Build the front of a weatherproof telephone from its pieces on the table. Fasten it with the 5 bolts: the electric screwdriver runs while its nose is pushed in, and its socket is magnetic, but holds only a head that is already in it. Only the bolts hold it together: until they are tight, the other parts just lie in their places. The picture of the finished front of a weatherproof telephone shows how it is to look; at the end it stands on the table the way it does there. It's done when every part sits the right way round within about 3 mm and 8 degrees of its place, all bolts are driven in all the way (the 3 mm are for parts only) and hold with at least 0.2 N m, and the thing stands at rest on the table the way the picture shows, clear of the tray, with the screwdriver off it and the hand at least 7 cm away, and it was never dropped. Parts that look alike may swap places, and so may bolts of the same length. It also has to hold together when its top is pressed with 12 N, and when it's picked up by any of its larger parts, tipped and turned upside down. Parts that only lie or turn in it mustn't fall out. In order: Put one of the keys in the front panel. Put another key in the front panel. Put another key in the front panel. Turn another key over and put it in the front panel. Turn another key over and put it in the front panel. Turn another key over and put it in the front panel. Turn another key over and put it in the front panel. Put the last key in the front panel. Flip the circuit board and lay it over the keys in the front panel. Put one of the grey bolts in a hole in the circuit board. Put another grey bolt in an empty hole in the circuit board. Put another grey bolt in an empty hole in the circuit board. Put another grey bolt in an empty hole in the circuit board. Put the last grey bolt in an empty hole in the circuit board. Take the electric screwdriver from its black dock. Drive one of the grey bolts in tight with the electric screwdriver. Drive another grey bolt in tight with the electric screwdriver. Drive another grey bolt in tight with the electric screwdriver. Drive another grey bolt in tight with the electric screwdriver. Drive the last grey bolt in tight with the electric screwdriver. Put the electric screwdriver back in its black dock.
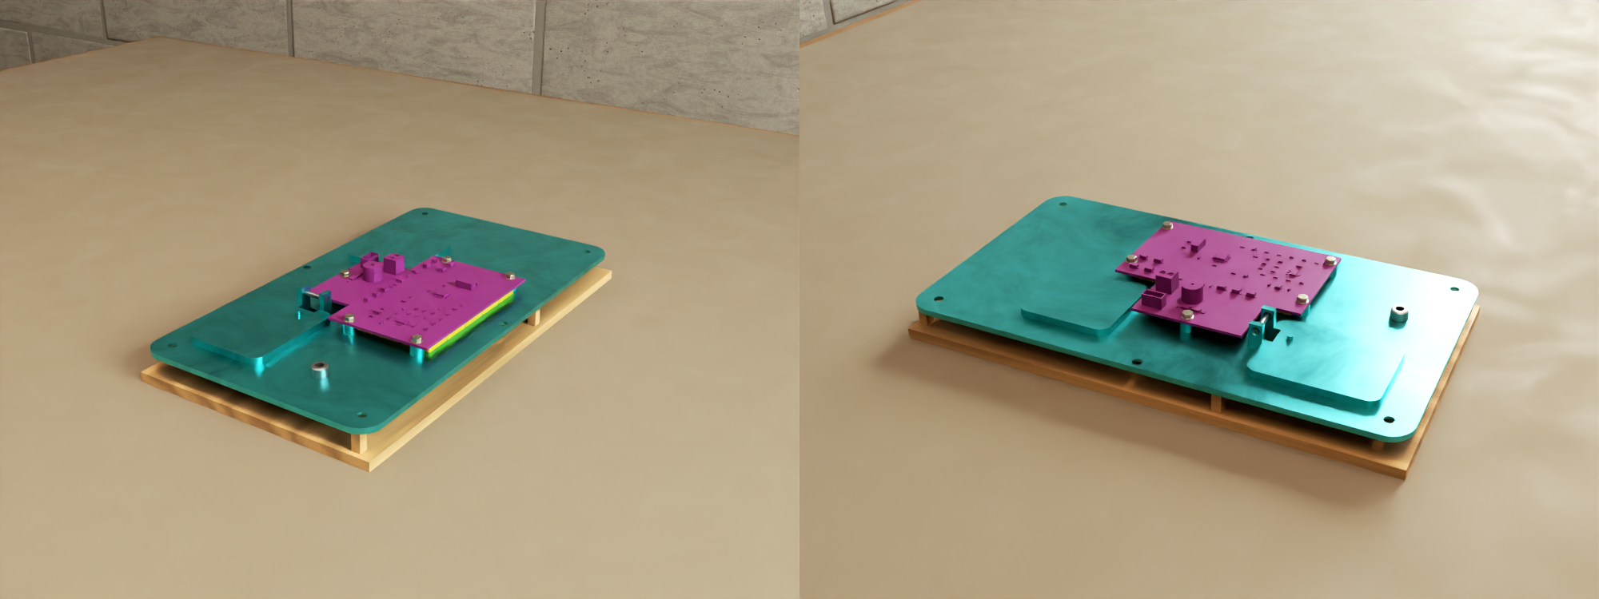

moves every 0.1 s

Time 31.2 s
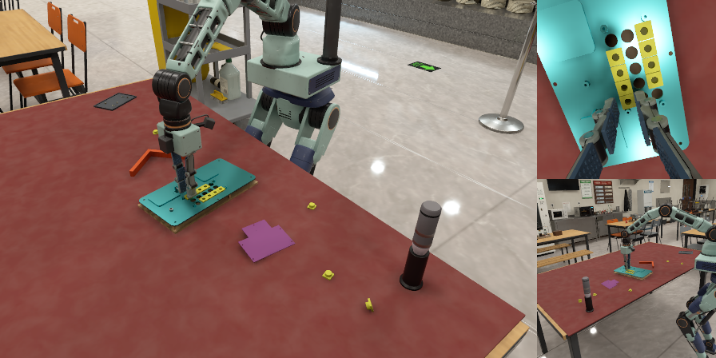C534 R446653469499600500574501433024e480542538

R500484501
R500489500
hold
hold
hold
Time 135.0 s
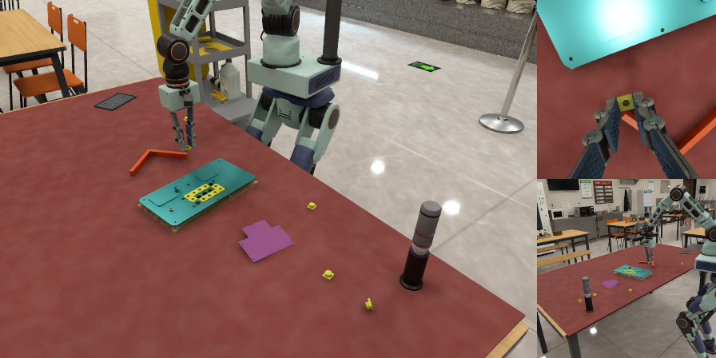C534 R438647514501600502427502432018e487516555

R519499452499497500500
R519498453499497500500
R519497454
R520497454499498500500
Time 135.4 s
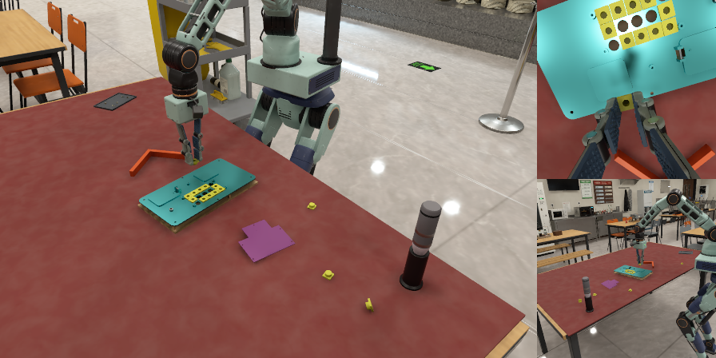C534 R446646493501600501429501429018e492523547

R519498456500497500500
R516503458500497500500
R513510463499498500500
R508517478
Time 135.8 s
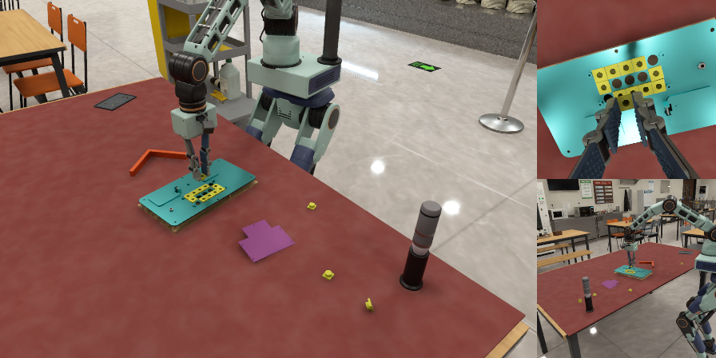C534 R454647475500600502432502427018e494533539

R504519491
R501512498
hold
hold
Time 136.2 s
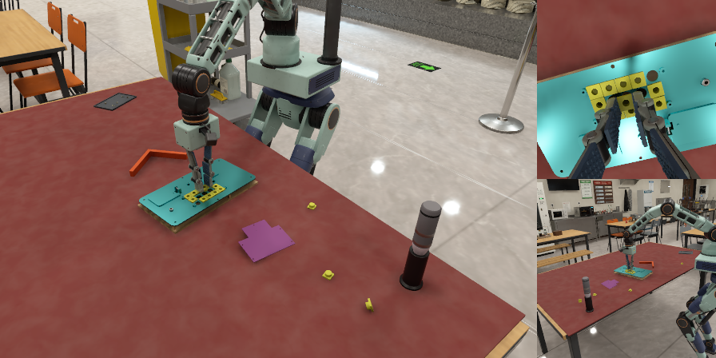C534 R455652472500600501432501427018e494536537

hold
R500500500500499500500
hold
hold
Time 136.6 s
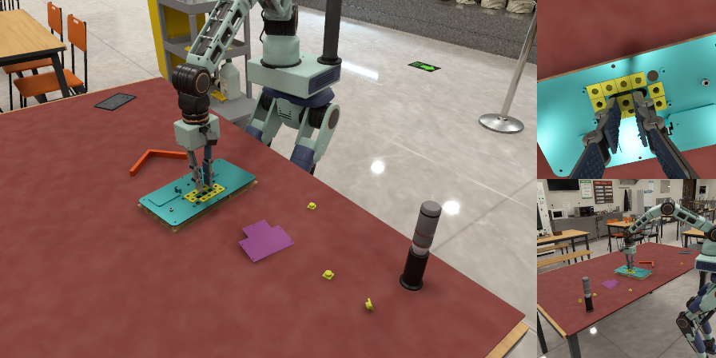C534 R455652472500600501433501426018e494536537

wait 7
R500502500
R499504499
R499505498
R500505499
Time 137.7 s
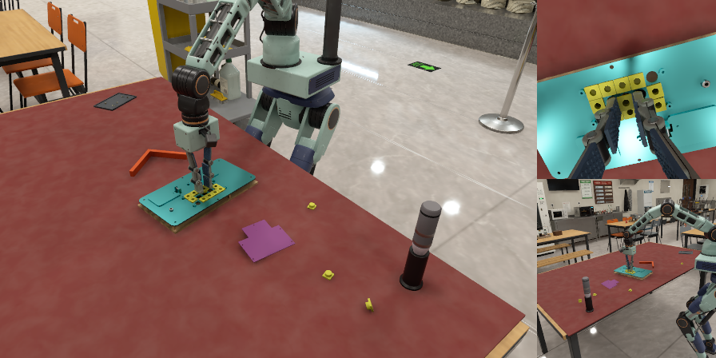C534 R455654472500600501433501426018e494537536

R500504500
R500504500
R500504500
R500505500
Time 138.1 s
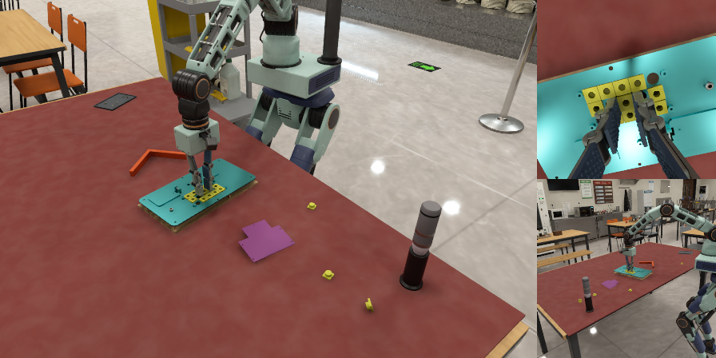C534 R455656472500600501433501426018e494538536

R500504500
R500500500
hold
hold
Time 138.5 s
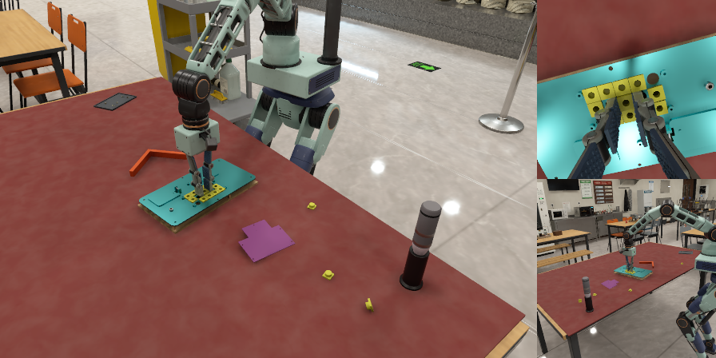C534 R455656472500600501433501426018e494538536

hold
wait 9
R500501500500500500515
R500501500500500500505
hold
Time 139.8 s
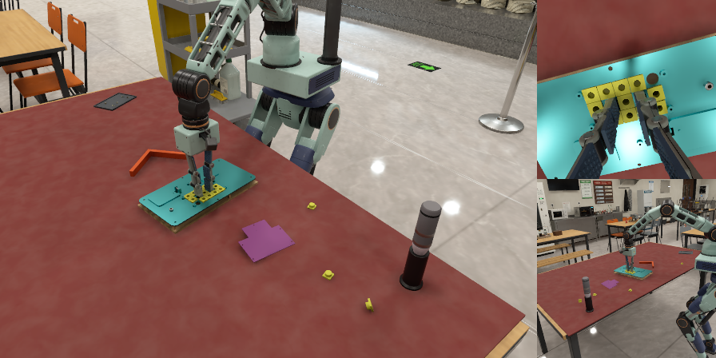C534 R455656472500600501433501426023e494538536

hold
R500499500
R500492500
R500485500
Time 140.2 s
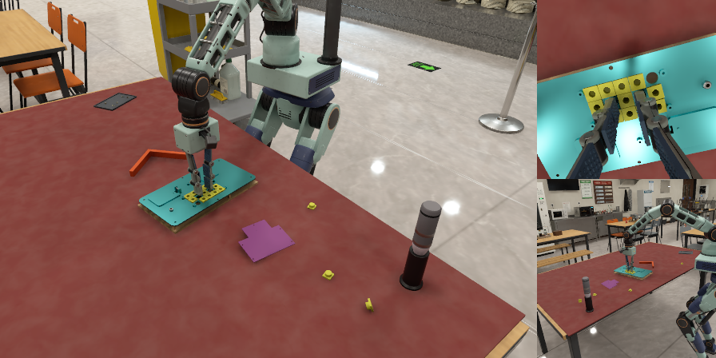C534 R455653472500600501433501426024e494537536

R500484500
R500489500
hold
hold
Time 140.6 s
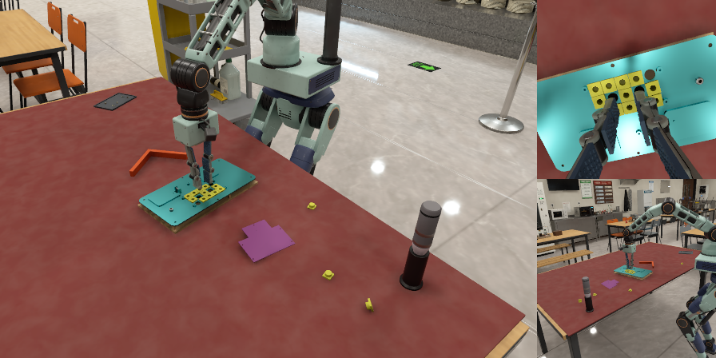C534 R455649472500600501433501426024e494535537

hold
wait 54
R500499501500499500500
R498494505501497498500
R495490511503494497500
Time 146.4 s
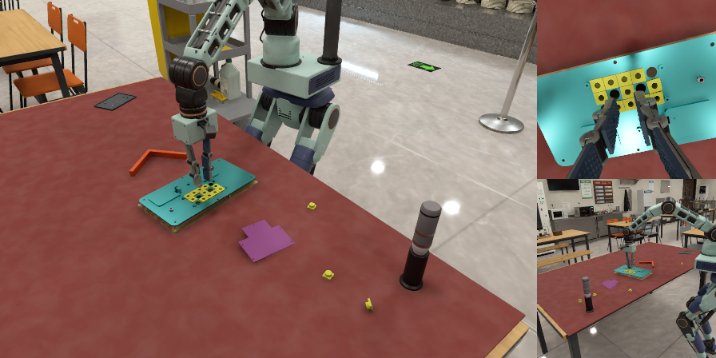C534 R454648473502600502435503424024e494534538

R492493521504490496500
R490499529506487494500
R489501531507485493500
R490501530507485493500
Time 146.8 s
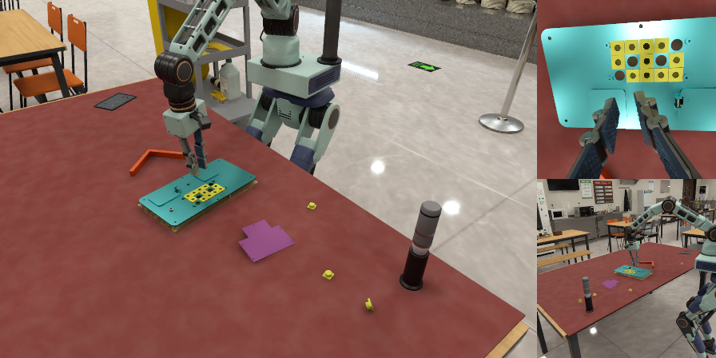C534 R450647485509599512453515413024e487532541

R491500531507485493500
R490501532507485493500
R490502532508485493500
R491502533508485493500
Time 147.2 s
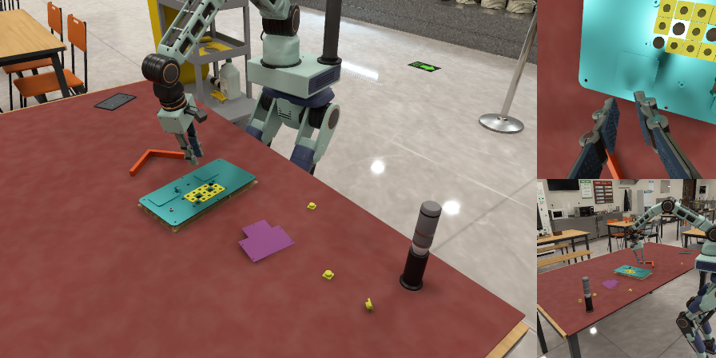C534 R446648499515596525476529407024e481533542

R492501531507485493500
R491501531507485492500
R490501531507485492500
R489502532506485492500
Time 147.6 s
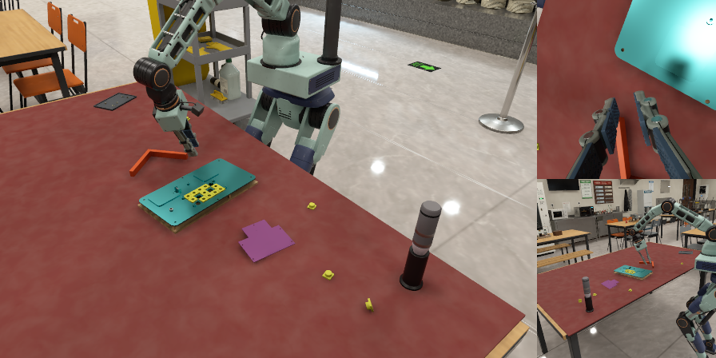C534 R442648513519590539502539408024e476535544

R490501533506485491500
R491501534506486490505
R491501534506486490500
R490500534506486490500
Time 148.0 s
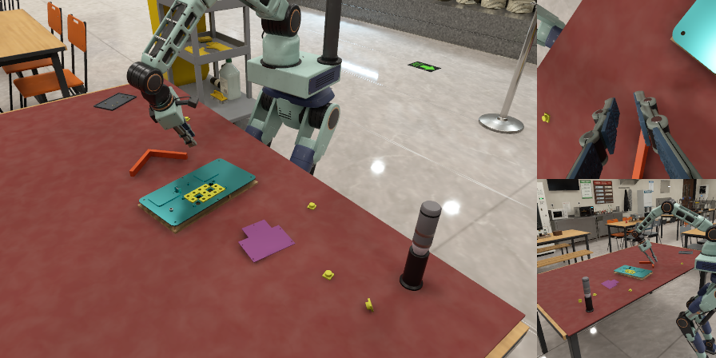C534 R438648529522584550528544415024e470536546

R490500533506487489500
R490501534506487489500
R490501533506487488500
R490500532505488488500
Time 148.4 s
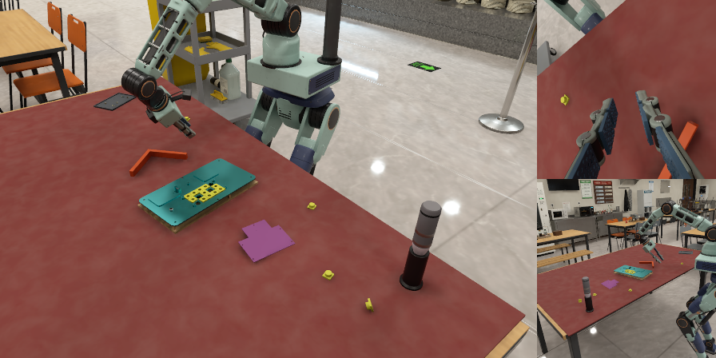C534 R434649543525575562552544426029e465539548

R490502533505488487500
R491503533505489487500
R491504533505489487500
R491504533505489487500
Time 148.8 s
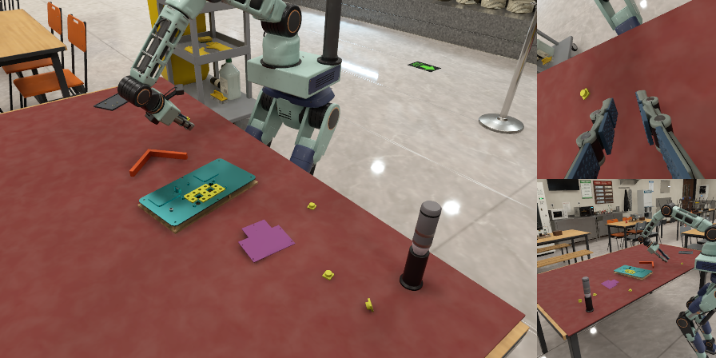C534 R430650558528565571572536440028e458543550

R492502531505489486500
R492502530505490486500
R491503530505490486500
R490503531505490486500
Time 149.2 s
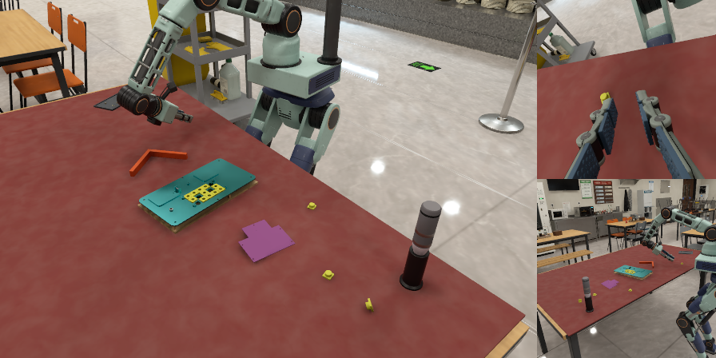C534 R426651572529553580586522454029e453548552

R491504530505490486500
R492504530505490486500
R493504531505490487500
R493506530504490488500
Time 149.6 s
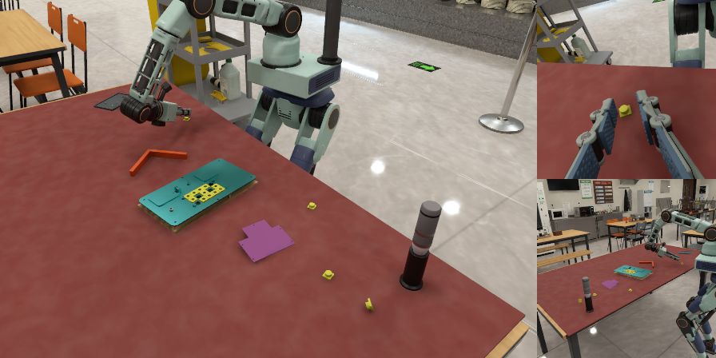C534 R422653586526541587595505469029e448554553

R495511520503493492500
R497515509502497496500
R499511503
hold
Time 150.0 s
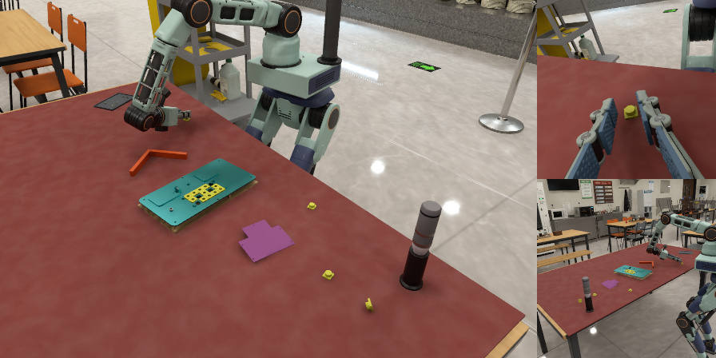C534 R421657590525537590596500473029e446560554

hold
hold
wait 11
R500501501
R500502503
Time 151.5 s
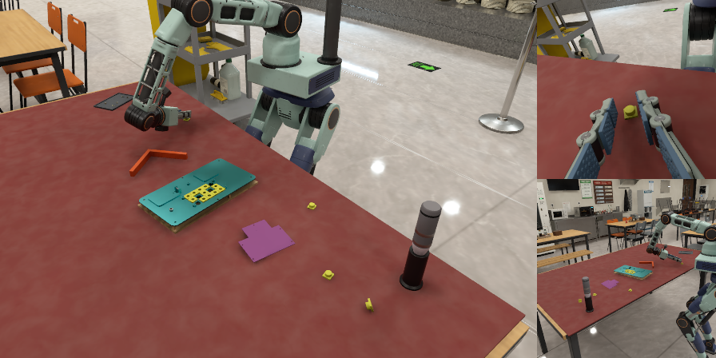C534 R421657590524538589596500474029e446560553

R500502504
R500503503500501500500
R501504502
R501504502500501500500
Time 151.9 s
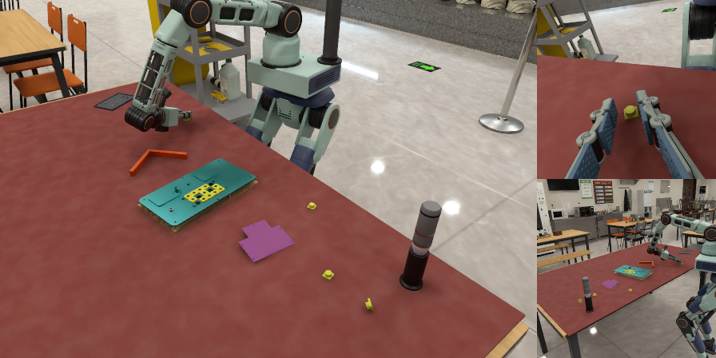C534 R421659591525537589596500473028e445560554

R502504502
R501505502
R500505501
R500504500
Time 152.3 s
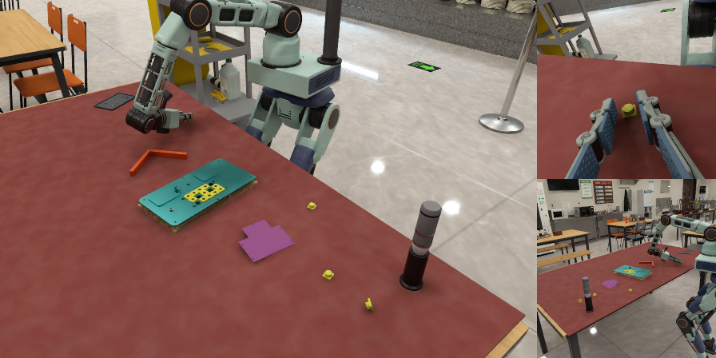C534 R422661592526537589596500472028e445562554

R500503500
R500504500
R500504500
R500504500
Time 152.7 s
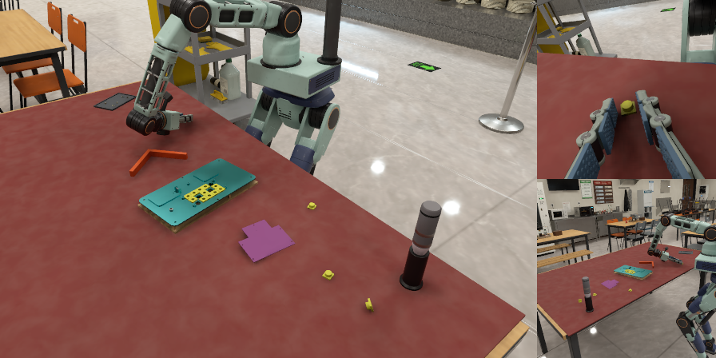C534 R422662592526537589596500472029e444563554

R500500500
hold
hold
hold
hold
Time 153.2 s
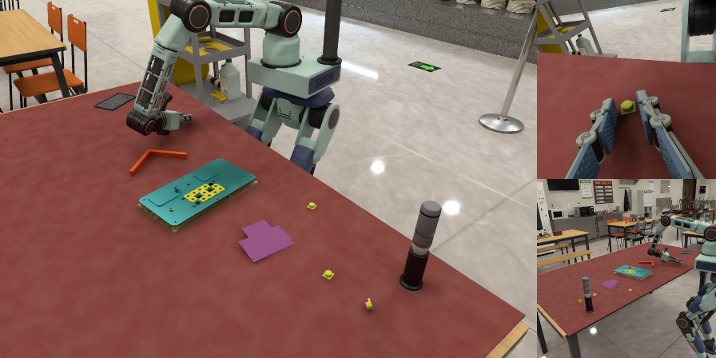C534 R422662592526537589596500472029e444563554

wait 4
R500500500500500500484
hold
hold
hold
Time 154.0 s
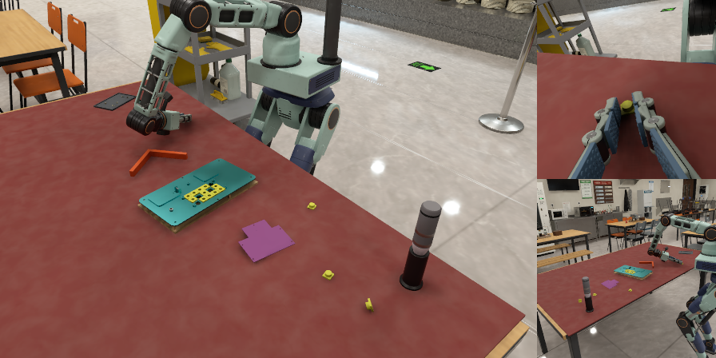C534 R422662592526537589596500472019e444563554

hold
hold
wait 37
R500494500497500500500
R500487499494500500500
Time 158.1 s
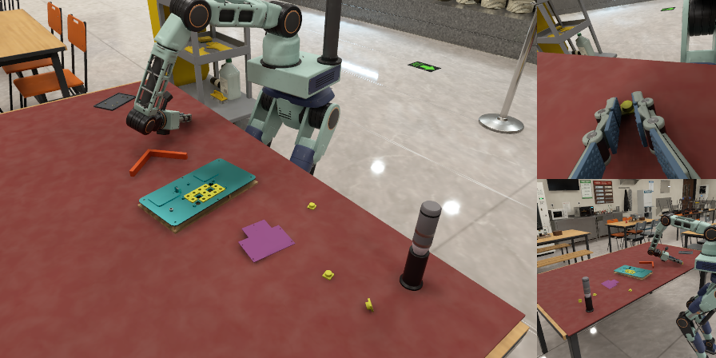C534 R422661592526539589596500472018e445561554

R500488499490499501500
R500493498486498502500
R500496498484498502500
R500498498483498502500
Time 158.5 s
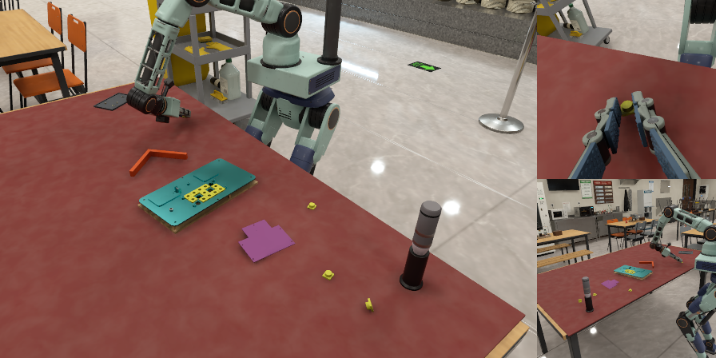C534 R422657592522556580597497475018e446545560

R499499498483498502500
R499498498483498502500
R500498498482498502500
R501498498483497502500
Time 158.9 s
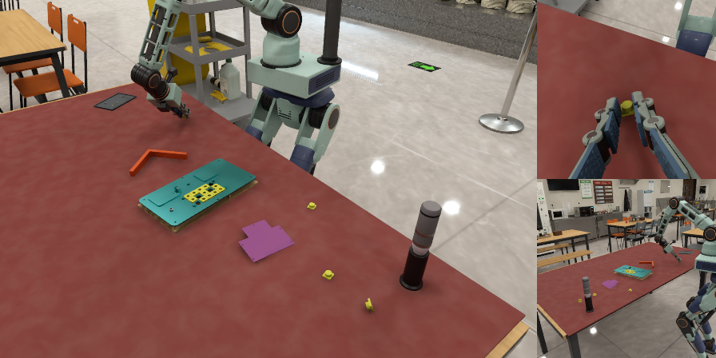C534 R422657591517576563598494480018e449531570

R500498499483497502500
R500498499483498502500
R500498499482498502500
R500499498482498502500
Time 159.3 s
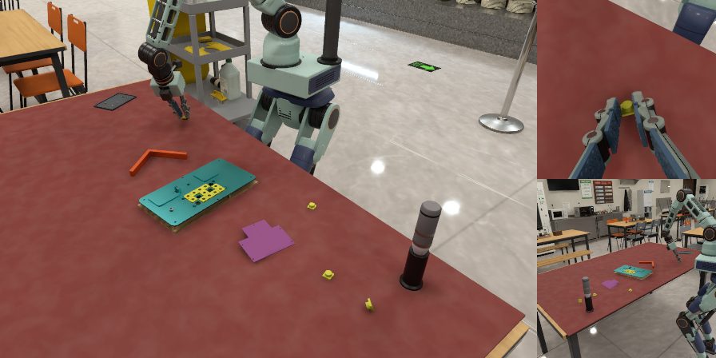C534 R422656591512590542599493486018e452519583

R499499499483498501500
R499499498483498501500
R500499498482498502500
R500500499482497502500
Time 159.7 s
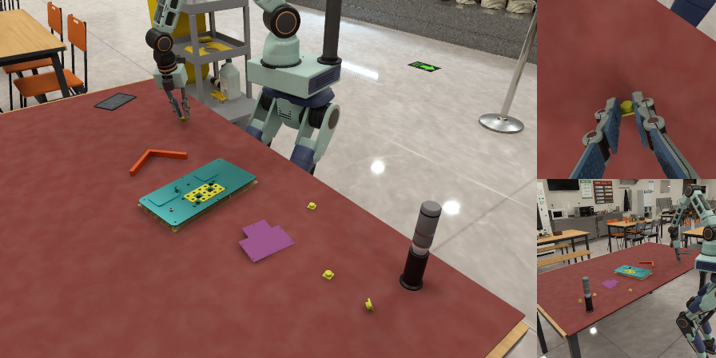C534 R422656590509598517599493491018e454512598

R500500499483497502500
R499501499483498502500
R499501499482498502500
R499501498482498502500
